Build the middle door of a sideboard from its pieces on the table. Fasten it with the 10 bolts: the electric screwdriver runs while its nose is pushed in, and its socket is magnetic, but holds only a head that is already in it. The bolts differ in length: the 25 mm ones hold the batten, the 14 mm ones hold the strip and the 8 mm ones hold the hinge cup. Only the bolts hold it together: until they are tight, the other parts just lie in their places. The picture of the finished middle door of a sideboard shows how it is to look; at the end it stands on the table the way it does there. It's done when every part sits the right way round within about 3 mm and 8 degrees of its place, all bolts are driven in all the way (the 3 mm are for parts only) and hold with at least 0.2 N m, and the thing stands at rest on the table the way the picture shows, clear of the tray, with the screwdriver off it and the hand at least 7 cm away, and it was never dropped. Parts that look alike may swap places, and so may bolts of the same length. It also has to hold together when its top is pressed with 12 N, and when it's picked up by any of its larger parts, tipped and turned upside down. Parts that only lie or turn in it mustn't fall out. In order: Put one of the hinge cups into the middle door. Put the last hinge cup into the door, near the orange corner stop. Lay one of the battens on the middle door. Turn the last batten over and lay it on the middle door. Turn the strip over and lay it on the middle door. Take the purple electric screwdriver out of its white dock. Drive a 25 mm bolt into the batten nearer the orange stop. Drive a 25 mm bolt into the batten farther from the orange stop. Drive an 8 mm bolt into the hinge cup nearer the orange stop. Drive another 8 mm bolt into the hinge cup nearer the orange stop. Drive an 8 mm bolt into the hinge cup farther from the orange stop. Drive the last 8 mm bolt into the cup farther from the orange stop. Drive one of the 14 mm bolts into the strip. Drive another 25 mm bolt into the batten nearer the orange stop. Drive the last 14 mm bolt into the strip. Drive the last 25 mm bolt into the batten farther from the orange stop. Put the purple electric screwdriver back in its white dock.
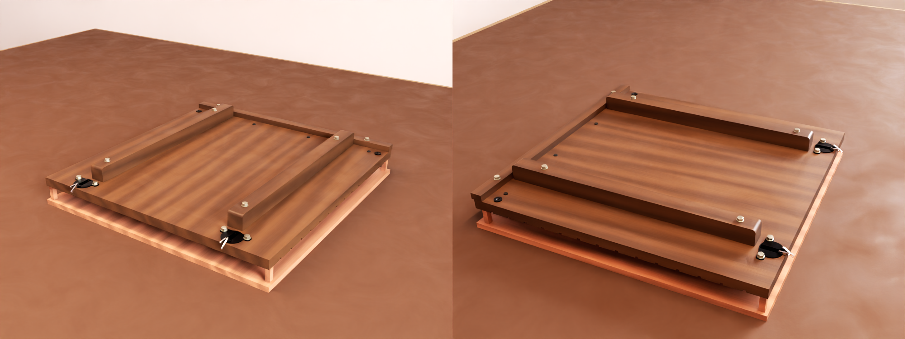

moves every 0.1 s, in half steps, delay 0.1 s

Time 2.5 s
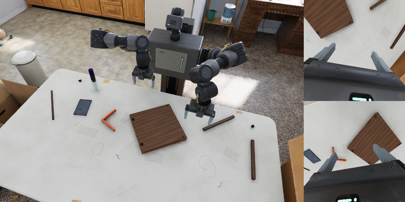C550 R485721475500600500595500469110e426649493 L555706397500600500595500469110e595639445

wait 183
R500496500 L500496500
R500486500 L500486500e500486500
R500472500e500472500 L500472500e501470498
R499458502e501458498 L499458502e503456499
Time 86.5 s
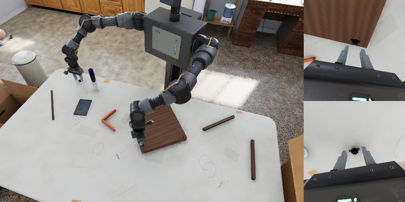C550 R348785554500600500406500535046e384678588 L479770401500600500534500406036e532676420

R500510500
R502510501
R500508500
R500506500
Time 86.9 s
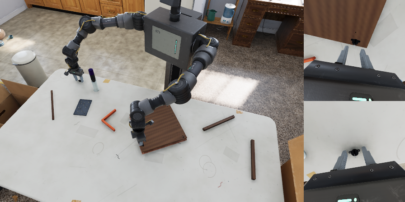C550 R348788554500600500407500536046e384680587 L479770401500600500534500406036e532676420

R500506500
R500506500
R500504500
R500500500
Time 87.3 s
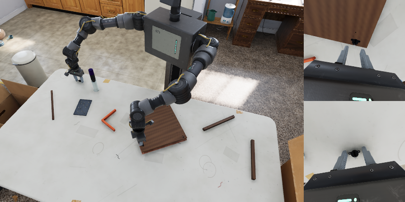C550 R348789554500600500407500536046e384681586 L479770401500600500534500406036e532676420

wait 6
R502498501
R502494501500500500492
R500492500
hold
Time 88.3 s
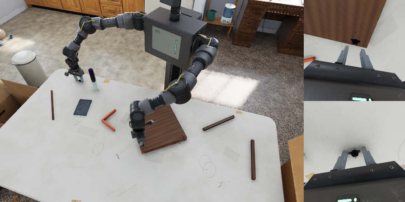C550 R348788554500600500407500536046e384680587 L479770401500600500534500406036e532676420

R500498500500500500492
hold
R500500500500500500492
hold
hold
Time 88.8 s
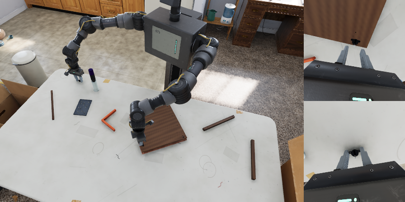C550 R348788554500600500407500536034e384680587 L479770401500600500534500406036e532676420

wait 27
R500496500
R500486500
R502470501
R503450499
R502438495500498500500
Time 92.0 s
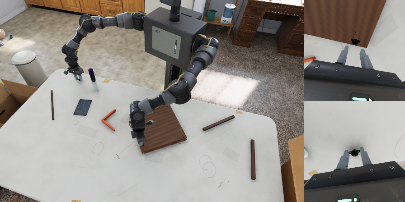C550 R348784554500600500407500536034e384678588 L479770401500600500534500406036e532676420

R504432482500492500500
R510440465500484500500
R515460439501476498500
R517480420501468498500
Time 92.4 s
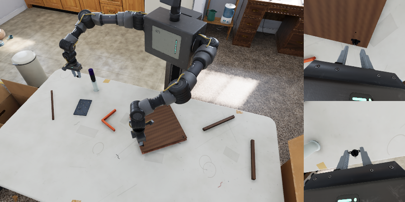C550 R349771549500600499404500528034e384671591 L479770401500600500534500406036e532676420

R519492410502464501500
R519498410502464501500
R525500408500462500500
R530500410498460499500
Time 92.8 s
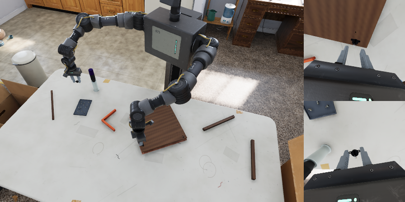C550 R353769530500600500400500503034e383670576 L479770401500600500534500406036e532676420

R542500414498458499500
R553500419500460500500
R562500427500462500500e509490447
R568500432500462500500
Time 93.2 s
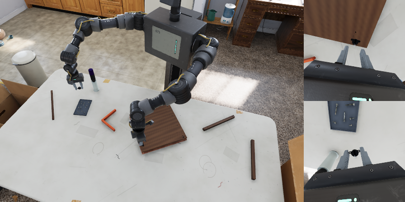C550 R363770512500600500403500474034e385670562 L479770401500600500534500406036e532676420

R573498437500460500500
R577496438498460499500
R577498443498462499500
R575498446500464500500
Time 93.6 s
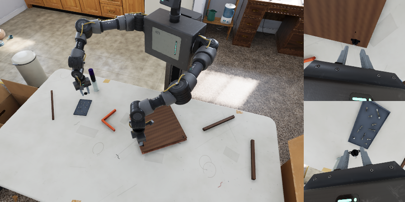C550 R378769499500600500415500447034e388668552 L479770401500600500534500406036e532677420

R580498446500462500500
R587500445500460500500
R589500446500458500500
R589500446500458500500
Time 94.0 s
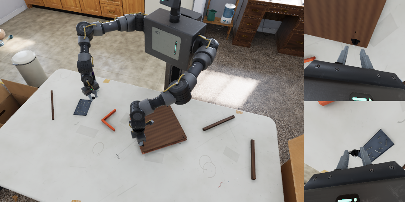C550 R396769488500600500433500426034e391667541 L479770401500600500534500406036e532677420

R585498449501460498500
R582500450501462498500
R585500449500460500500
R589500446498458499500e549494432
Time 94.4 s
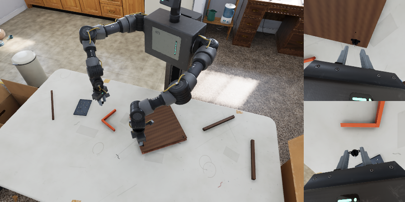C550 R413769477500600500457501410034e398667529 L479770401500600500534500406036e532677420

R591500445498458499500
R590502449500460500500
R584504451500462500500
R581498447500460500500
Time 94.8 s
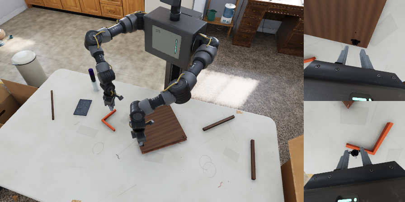C550 R432770466500600501486501401034e409666514 L479770402500600500534500406036e531676420

R583498448498460499500
R588500448498460499500
R584504451500462500500
R574508455499466502500
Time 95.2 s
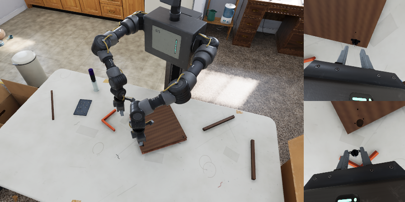C550 R450770455501600500515500401034e423667503 L479770401500600500534500406036e531676420

R554514468499474502500
R534518478500482500500
R516518490
R506514496498498499500
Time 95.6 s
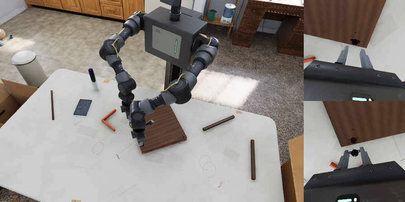C550 R460773449500600501532501405034e436669495 L479770401500600500534500406036e531676420

hold
hold
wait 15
R502502501
R505504502
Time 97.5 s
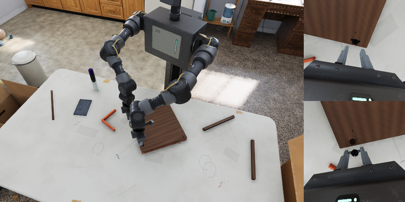C550 R460774449500600500532500405034e437670495 L479770401500600500534500406036e531676420

R511506505
R521510507500498500500
R529514509
R527514508
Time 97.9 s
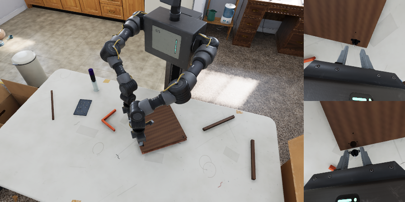C550 R463776450500600500533500405034e437671494 L479770401500600500534500406036e531676420

R519514507
R509510504
R504508502
R500506500
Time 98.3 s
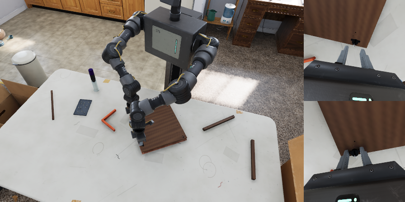C550 R467778451500600500533500406034e439674494 L479770401500600500534500406036e531676420

R500504500
R500502500
R500502500500500500514
R500502500500500500509
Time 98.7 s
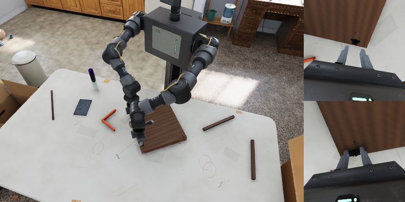C550 R467779451500600500533500406034e439674493 L479770401500600500534500406036e531676420

hold
hold
hold
hold
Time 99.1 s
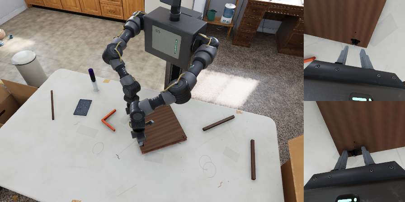C550 R467780451500600500533500406043e440674493 L479770401500600500534500406036e531676420

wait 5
R499496502
R500490500
R500484500
R498480499
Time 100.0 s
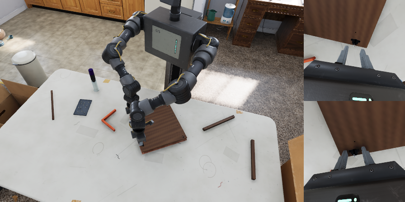C550 R467778451500600500533500406043e439674494 L479770401500600500534500406036e531676420

R498480499
R500484500
hold
hold
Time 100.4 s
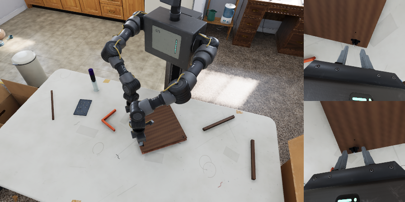C550 R467775451500600500533500406043e438671494 L479770401500600500534500406036e531676420

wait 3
R500500500500500500460
R500500500500500500460
R500500500500500500460
hold
R500500500500500500472
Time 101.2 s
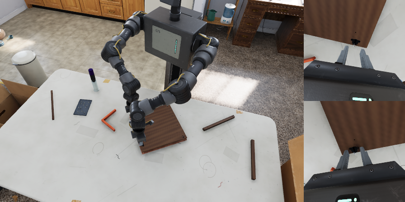C550 R467775451500600500533500406028e439671494 L479770401500600500534500406036e531676420

hold
hold
hold
R500502500
R500506500
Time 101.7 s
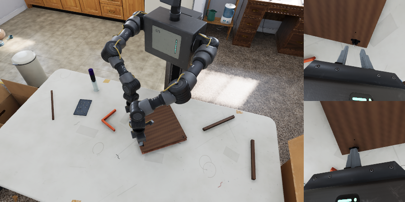C550 R466775451500600500533500406000e439671494 L479770401500600500534500406036e531676420

R500508500
R499510502
R499510502
R500510500
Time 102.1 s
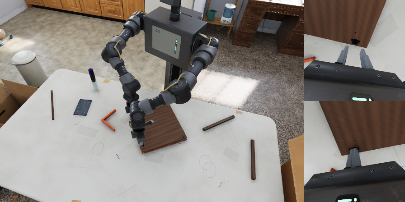C550 R466777451500600500533500406000e439672494 L479770401500600500534500406036e531676420

R500508500
R500508500
R500508500
R499510502
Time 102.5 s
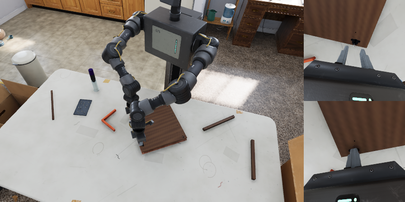C550 R466778451500600500533500406000e439673493 L479770401500600500534500406036e531676420

R499510502
R500510500
R502508501
hold
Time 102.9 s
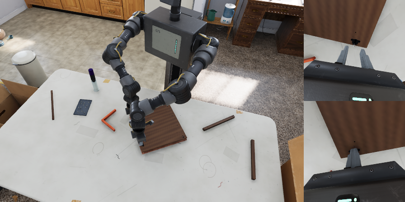C550 R466780451500600500533500406000e440675493 L479770401500600500534500406036e531676420

hold
hold
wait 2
R500504500
R500502500
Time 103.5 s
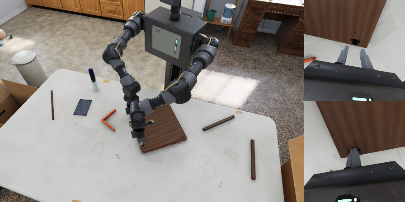C550 R466780451500600500533500406000e440675493 L479770401500600500534500406036e531676420

R500494500
R498484499500500500536
R496474500
R490468498
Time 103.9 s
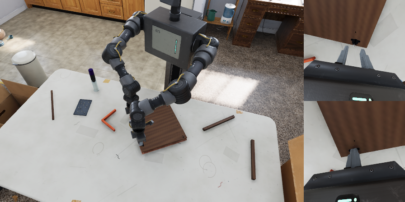C550 R466778451500600500533500406000e439674493 L479770401500600500534500406036e531676420

R486466496
R485470495
R487476494
R491484496
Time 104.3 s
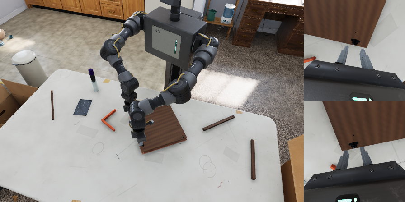C550 R463772450500600500533500406036e437669494 L479770401500600500534500406036e531676420

hold
hold
hold
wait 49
R500492500 L500492500
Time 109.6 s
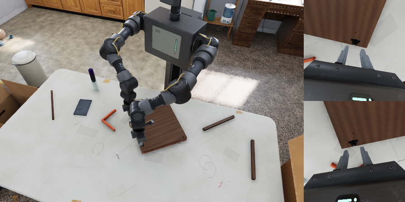C550 R463770449500600500533500406036e437667494 L479770401500600500534500406036e531676420

R500484500 L500480500
R500468500 L500462500
R499450502 L501444503
R499440502 L499422502e510442493
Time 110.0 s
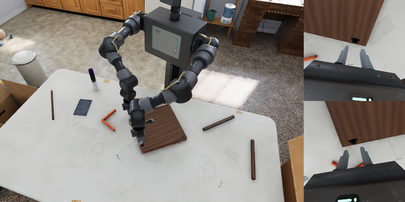C550 R462766449500600500533500406036e436665495 L479765401500600500534500406036e532674419

R502440501 L502408501e508424497
R501452503 L500398500e505412502
R500464500 L497394501
R500482500 L499406502e503422512
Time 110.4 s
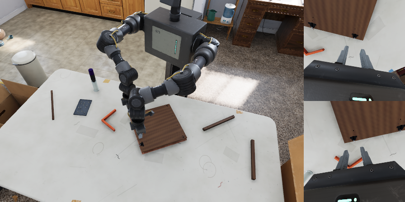C550 R463754450500600500533500406036e435656496 L479745401500600500534500406036e534659419

L500422500
L500438500
L499456502
L500476500
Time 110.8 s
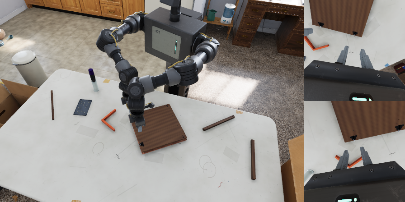C550 R462753449500600500533500406036e435654497 L479730401500600500534500406036e535646421

hold
L500498500
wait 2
L502500501
R498500504 L497500501 B500500495
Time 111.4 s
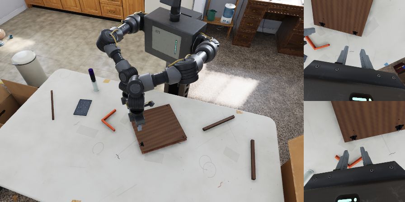C550 R463753449500600500533500406036e435654497 L479727401500600500534500406036e535644421

R492500507500502500500 L489500506500502500500 B500500488
R481500513500504500500 L473500512500506500500 B500500479
R473500521501506498500 L462500520500508500500 B500500470
R470500526499508497500 L457500522500508500500e461498528 B500500462
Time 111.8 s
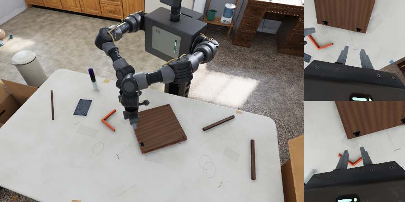C550 R456753455500600500527500404036e431654501 L469728406500600501527500404036e528644423

R472498527498508499500 L459500523498506499500 B500500455
R478498525500508500500 L466498522498506499500 B500500449
R480500524502506501500 L469500523500506500500 B500500442
R483500523500506500500 L472500522500506500500 B500500436
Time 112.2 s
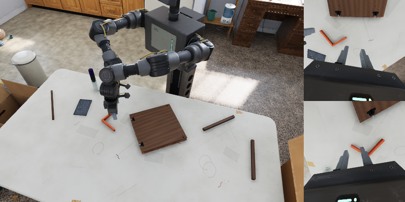C550 R438753473501600500507500400036e419654521 L441728423501600500508500400036e504645433

R485500524500506500500 L474500523500506500500 B500500431
R486498522500506500500 L476498524500506500500 B500500426
R490498522500504500500 L480498524499506502500 B500500423
R493498519500504500500 L487498518 B500500421
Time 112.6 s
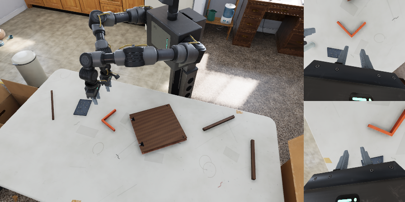C550 R421753502500600500482500402036e412653551 L411728452501600500483501401036e476646450

R499500513 L492498514500504500500 B500500419
R498500510500502500500 L495500511 B500500416
R498500508500502500500 L495500511 B500500416
R499500506 L497498507 B500500416
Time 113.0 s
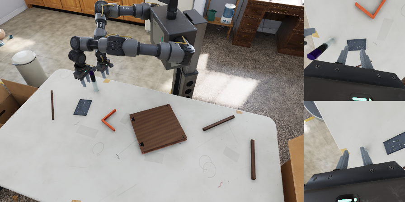C550 R411753535501600500457500410036e414653585 L389728490501600500457501410036e452647473

L501498503 B500500418
R502498496 L504498495e502490490 B500500422
R502498490 L504498486 B500500424
R500498487500498500500 L503498484499498502500 B500500429
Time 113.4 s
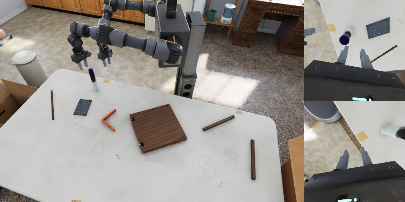C550 R411753567500600499436500423036e426653616 L378728529501600500437500423036e435647498

R499500484500496500500 L502500481500496500500 B500500432
R498500481500496500500 L501500478500496500500 B500500438
R497500479500496500500 L502500472500496500500 B500500445
R494498475502494501500 L501500465502494501500 B500500452
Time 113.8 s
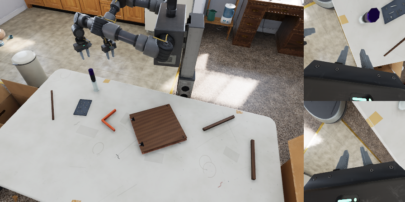C550 R415753590500600499424500435036e440654635 L376728557500600499424500435036e425645517

R494498471502494501500 L500500462502494501500 B500500459
R492500470500494500500 L499500460500494500500 B500500466
R490500469500492500500 L498500462500492500500 B500500474
R489500471500492500500 L496500461500492500500 B500500483
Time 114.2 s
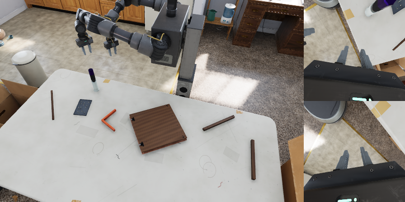C550 R418753598500600500419500441036e450654641 L377728569500600500420500441036e418644524

R489500466500492500500 L496498456500492500500 B500500491
R490500465500494500500 L497498453500492500500 B496500497
R490498469500494500500 L497500459501494498500 B483500500
R495498478 L501498470500496500500 B468500501
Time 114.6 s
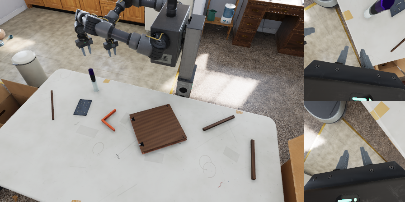C550 R417753595501600500421500439036e452654638 L377728564500600500422500438036e415643519

R506494487501496503500 L511494481 B456500501
B453500500
L517490497 B457500500
B470500500
